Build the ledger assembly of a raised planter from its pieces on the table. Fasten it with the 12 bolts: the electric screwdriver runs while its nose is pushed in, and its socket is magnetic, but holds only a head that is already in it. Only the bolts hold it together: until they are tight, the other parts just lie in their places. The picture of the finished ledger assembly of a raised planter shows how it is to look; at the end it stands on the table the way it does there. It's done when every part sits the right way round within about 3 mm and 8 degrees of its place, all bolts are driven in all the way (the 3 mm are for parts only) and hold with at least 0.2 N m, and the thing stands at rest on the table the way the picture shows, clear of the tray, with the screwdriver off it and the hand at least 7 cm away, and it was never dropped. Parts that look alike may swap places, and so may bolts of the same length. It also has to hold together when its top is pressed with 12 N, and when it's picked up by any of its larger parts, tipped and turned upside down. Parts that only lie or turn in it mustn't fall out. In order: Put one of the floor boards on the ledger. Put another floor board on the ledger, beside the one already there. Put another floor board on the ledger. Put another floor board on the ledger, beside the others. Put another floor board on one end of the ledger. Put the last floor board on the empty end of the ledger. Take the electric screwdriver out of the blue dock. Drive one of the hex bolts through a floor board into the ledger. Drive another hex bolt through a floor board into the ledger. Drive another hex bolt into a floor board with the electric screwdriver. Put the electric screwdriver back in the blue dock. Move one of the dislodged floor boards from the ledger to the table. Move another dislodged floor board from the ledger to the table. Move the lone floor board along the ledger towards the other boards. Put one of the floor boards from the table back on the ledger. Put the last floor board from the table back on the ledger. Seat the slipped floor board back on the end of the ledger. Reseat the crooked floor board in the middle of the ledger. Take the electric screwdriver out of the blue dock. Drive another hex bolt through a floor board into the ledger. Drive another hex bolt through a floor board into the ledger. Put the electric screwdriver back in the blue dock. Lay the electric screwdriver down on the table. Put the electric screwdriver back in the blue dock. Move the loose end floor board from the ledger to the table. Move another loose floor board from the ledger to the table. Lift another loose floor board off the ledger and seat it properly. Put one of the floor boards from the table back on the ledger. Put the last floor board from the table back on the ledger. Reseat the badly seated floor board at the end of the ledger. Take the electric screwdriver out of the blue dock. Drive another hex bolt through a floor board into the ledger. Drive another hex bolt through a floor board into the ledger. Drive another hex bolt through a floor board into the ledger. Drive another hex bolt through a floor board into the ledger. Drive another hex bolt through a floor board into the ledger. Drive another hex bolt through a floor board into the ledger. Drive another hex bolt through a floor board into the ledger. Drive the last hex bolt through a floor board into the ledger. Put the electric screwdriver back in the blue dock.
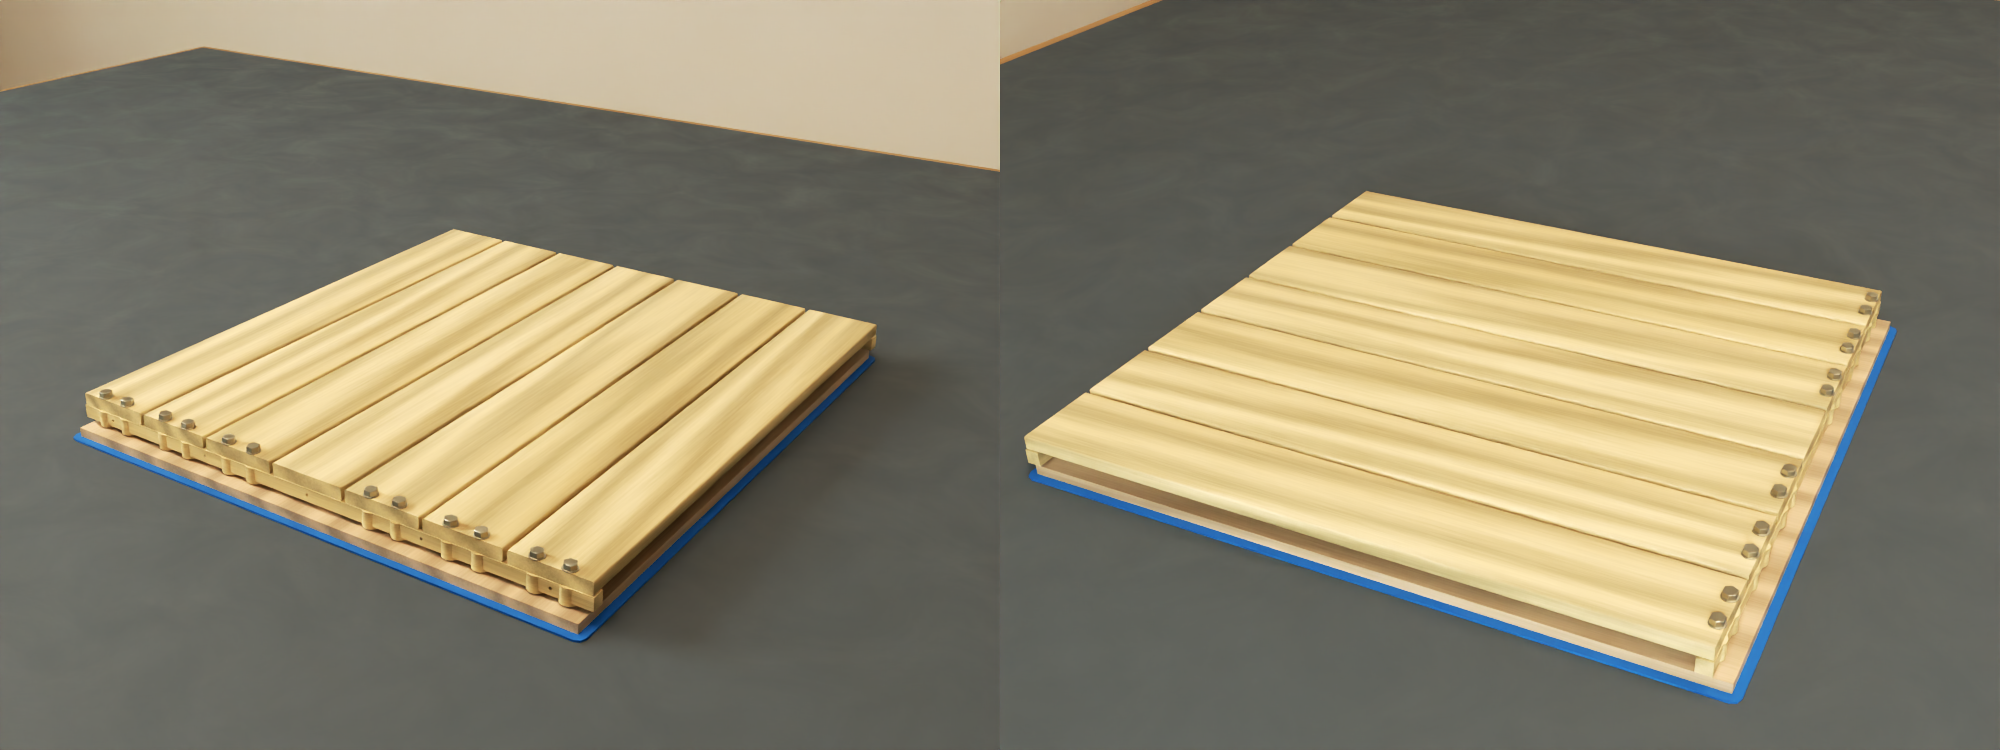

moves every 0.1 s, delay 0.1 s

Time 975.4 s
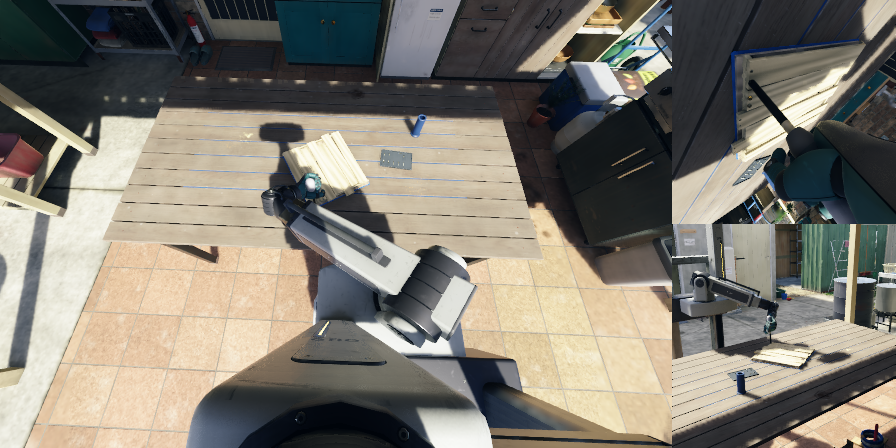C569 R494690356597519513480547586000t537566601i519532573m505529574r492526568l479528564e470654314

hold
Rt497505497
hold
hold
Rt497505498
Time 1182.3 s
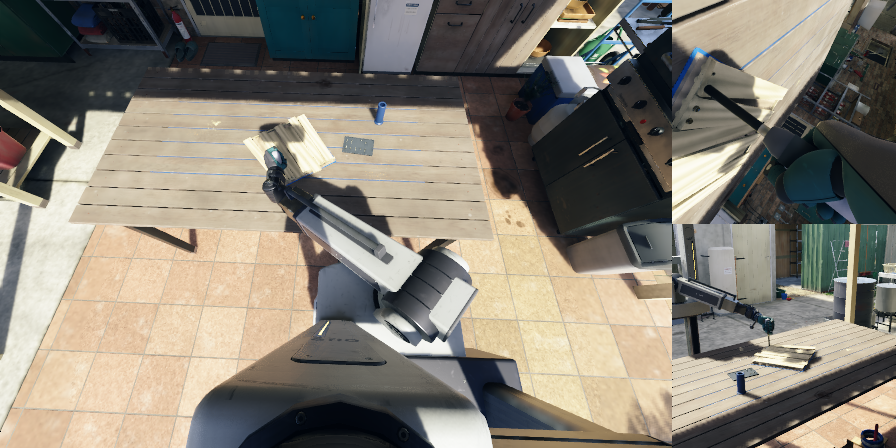C569 R448686399548527584412514546000t536564603i519531577m506529575r492525571l479527568e466656331

Rr500502482
Rl503501485
hold
hold
R510511506
R512512506491498511500
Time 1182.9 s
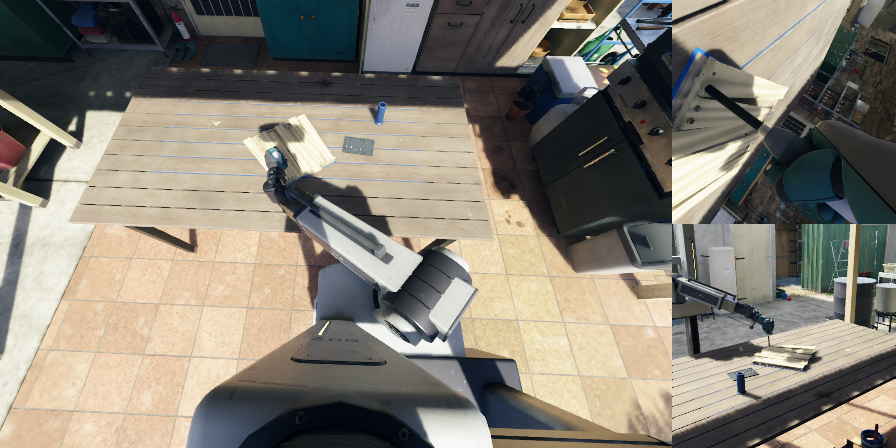C569 R448686399548527583412513546000t536564603i519531577m506529575r492525571l479527568e466656331

R513512506
R513512507491498511500
hold
R512512508m500502481
hold
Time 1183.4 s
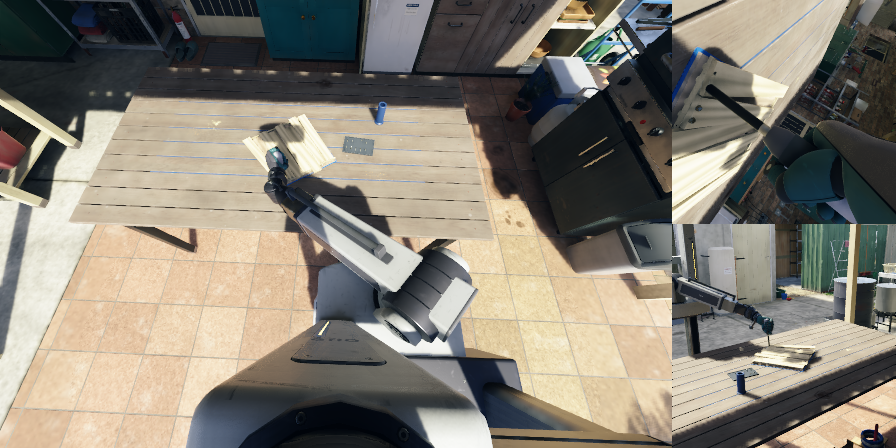C569 R449686399549527583413512547000t536564602i519531577m505529575r492525570l479527568e467656331

hold
hold
R512511508492497510500
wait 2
R512511509493497510500
hold
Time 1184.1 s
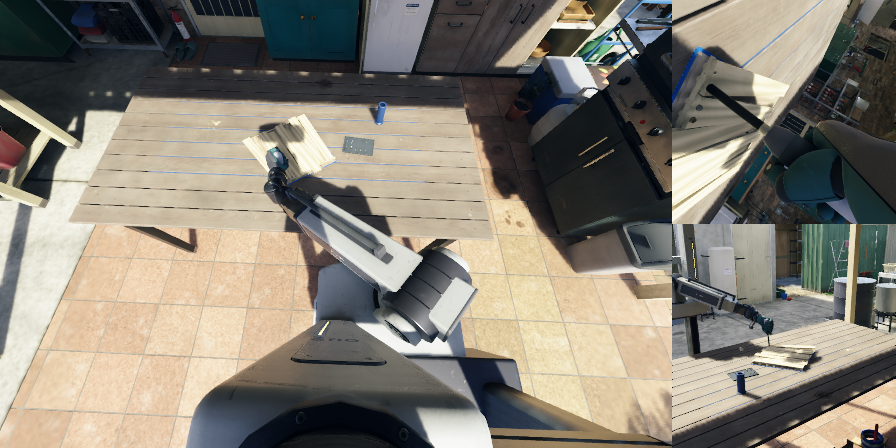C569 R450686399549526583413512548000t536564602i519531576m505529575r492525570l479527568e467657330

Rm501502481r501503482
R512512509
hold
hold
hold
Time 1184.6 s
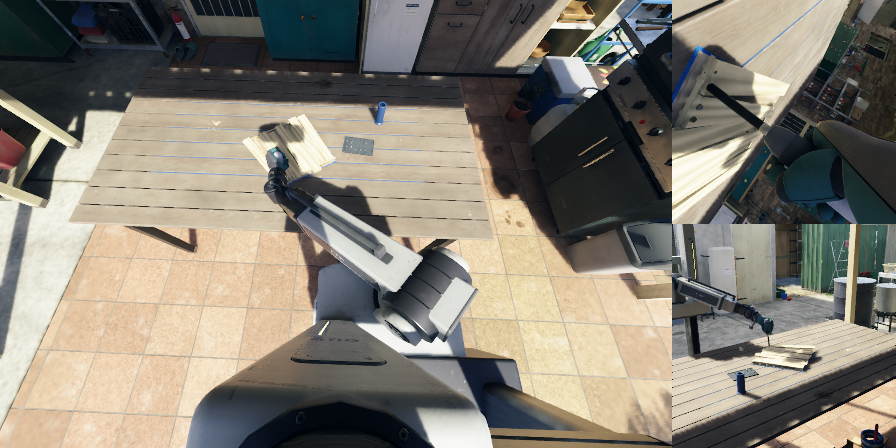C569 R450686399549527583413512548000t536564602i519531576m505529575r492525570l479527568e467657331

hold
hold
hold
Ri501499479
hold
hold
hold
Rl504501484
hold
Rr500503482
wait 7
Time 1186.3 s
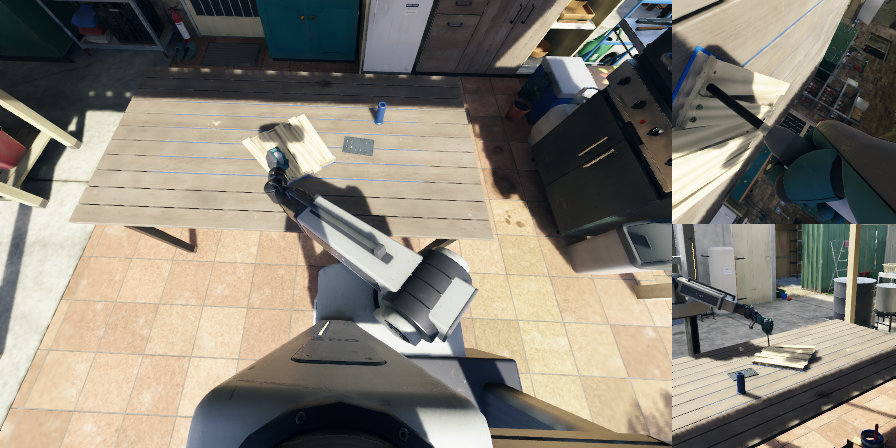C569 R450686399549527583413512548000t536564602i519531576m505529575r492525570l479527568e467657331

hold
hold
hold
hold
hold
Rl503501484
Ri501499480
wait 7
Rm501502482
R510511509
R508510511492497509500
R506510512491497508500
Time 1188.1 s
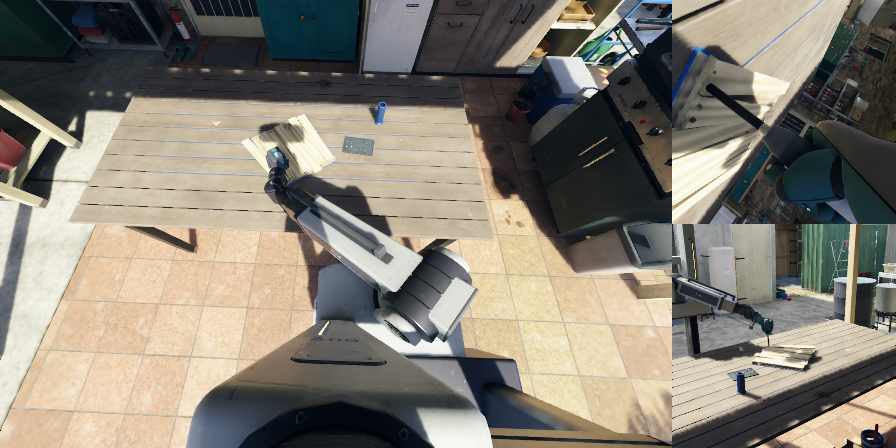C569 R449686399549527583413513547000t536564602i519530576m506528574r492525570l479527568e467656331

R505509514491497508500
R505509514491498508500l504501484
Ri500500481
hold
hold
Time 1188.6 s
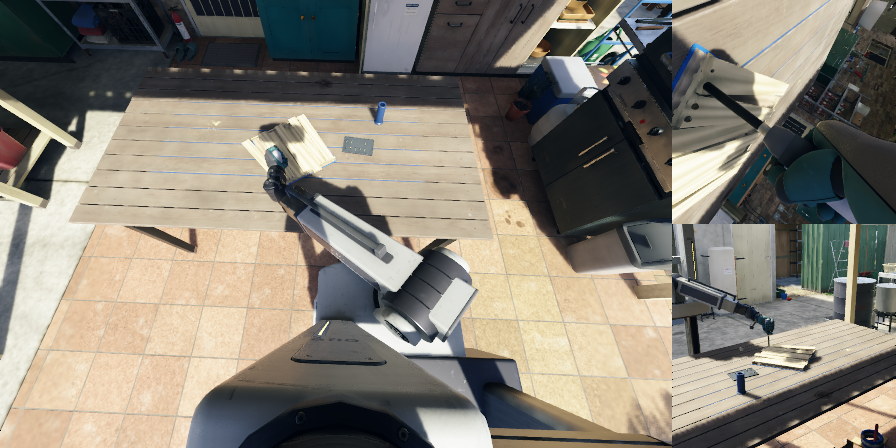C569 R448686400547527584412515545000t536563603i519530576m506528574r492525570l479527568e466656332

R508509511491500509500t498503498
Rt498504498
Rt497504498i501500482
hold
R508510511490501508500t497504498
R508511512489501507500t498505497
R508511513489501507500m500502483
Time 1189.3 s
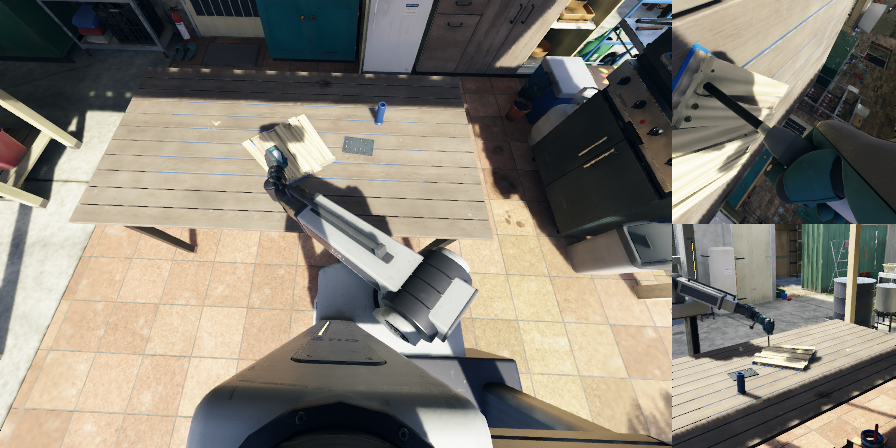C569 R448686401547527584412516544000t535564602i519530576m506528574r492525570l479527568e466656333

R508512513489501507500t498505497
Rt499502499i501501483
hold
Rt499501500l503501484
hold
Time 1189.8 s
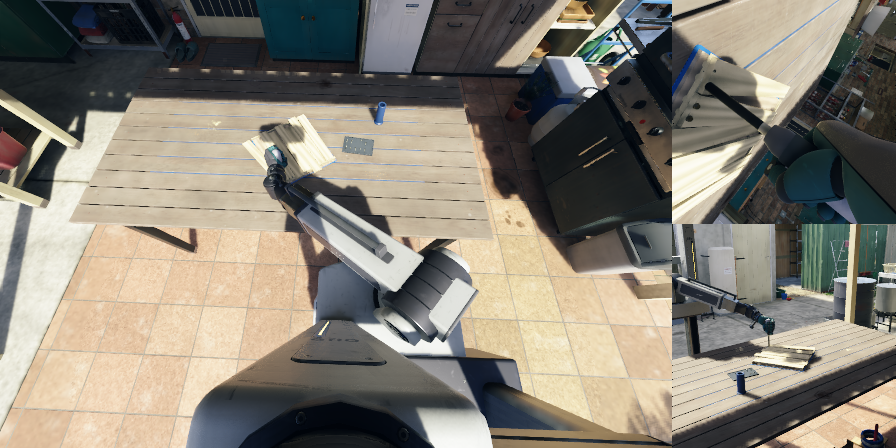C569 R447687401547528584412518544000t535564602i519531576m506528574r492525570l479527568e466655334

Rr500503483
R506511512490502507500
R504512511490502506500
R501512511490502505500t498503498m500503484
R500511511490502505500
R500511511490502505500
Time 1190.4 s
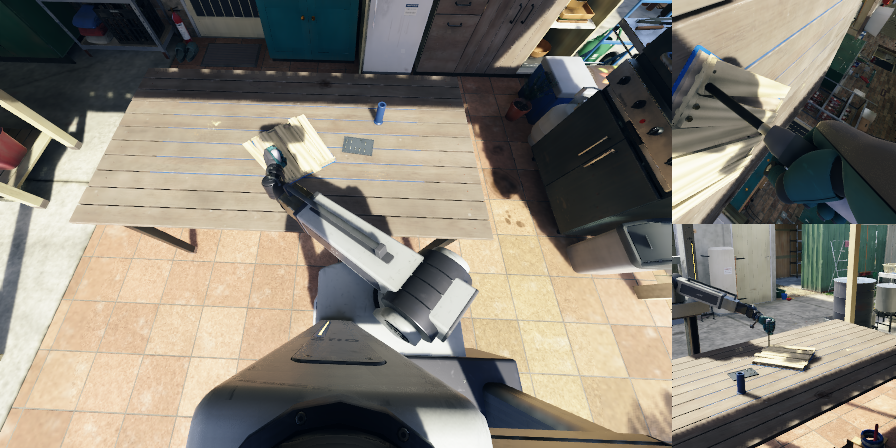C568 R447684401548528583412520544000t535564602i519531576m505528574r492525570l479527568e464652334

R502511511t498504498
hold
hold
hold
R502511511i502501483m501503484
R501510511491504504500t497505498
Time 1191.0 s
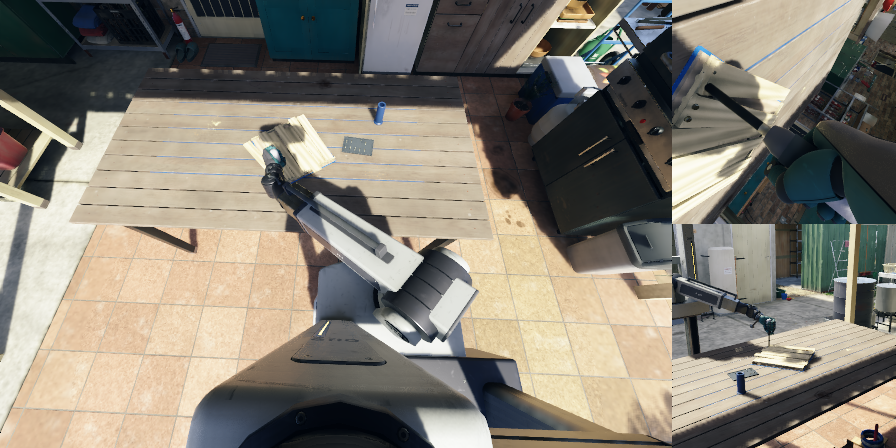C568 R446684401547528584412521542000t535564602i519531576m505528574r492525570l479527568e464652334

R500510511491505503500
R500510512491505503500t497505497
R500510512
R500510511491505504500l504501484
hold
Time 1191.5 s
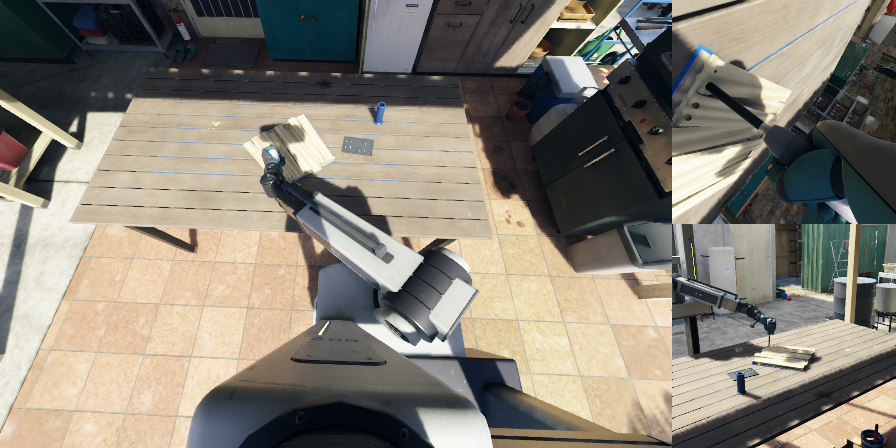C568 R446684402547527584412524541000t535565602i519531576m506528574r492525570l479527568e463652335

hold
R501510511r501503484
Rt497505497
R500510510491506503500m500503485
R499510510491506501500
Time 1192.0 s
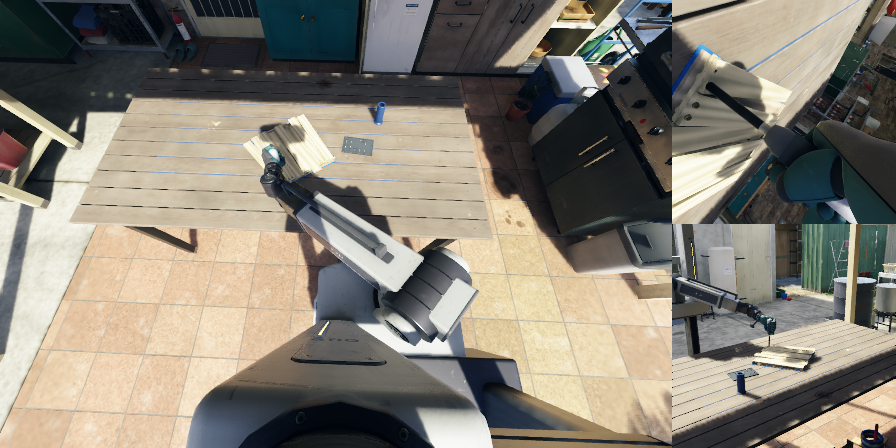C568 R446684402547527584412525541000t535565602i519531576m506528574r492525570l479527568e463652335

R499510511491506501500t498504498i501501483
Rt499501500
R499510510t499500500r500503484
Rt499500500
hold
hold
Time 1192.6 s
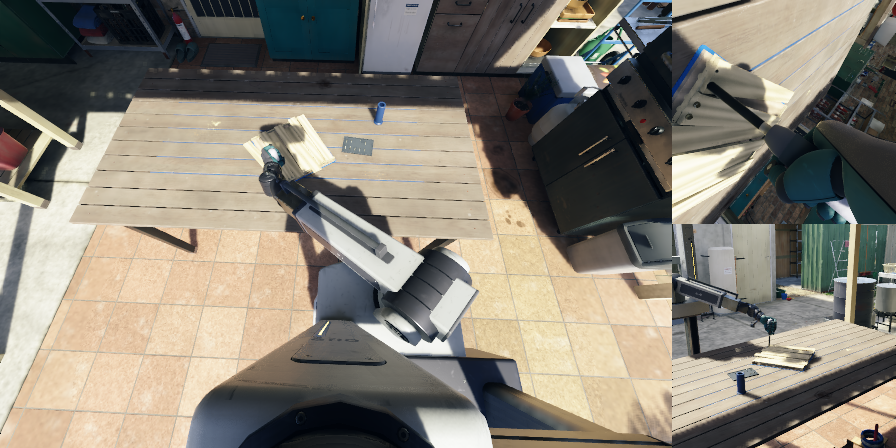C568 R445684402548528583413526541000t535564602i519531576m505529574r492525570l479527568e462651335

R500510509492505502500
R500510510492505501500
R499510510492506500500
R499510510492506499500
R499510509492506499500i501501483
hold
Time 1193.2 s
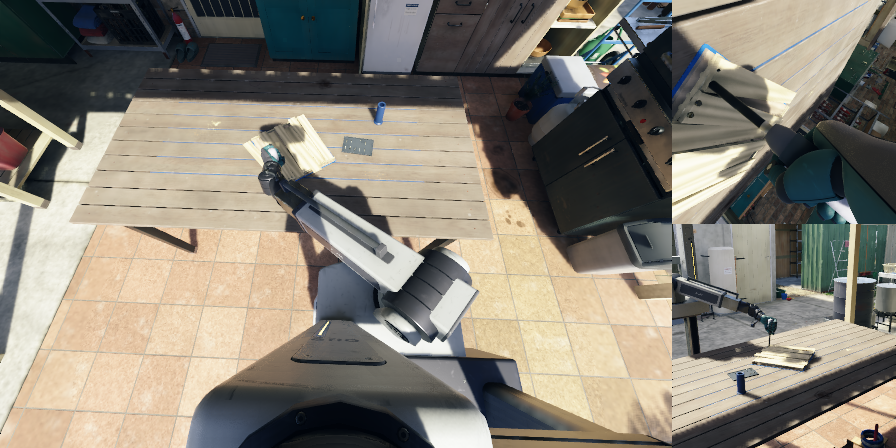C568 R445684402549528583414530541000t535564602i519531575m506529574r492525570l479527568e461651336

hold
hold
hold
Rr499503484
hold
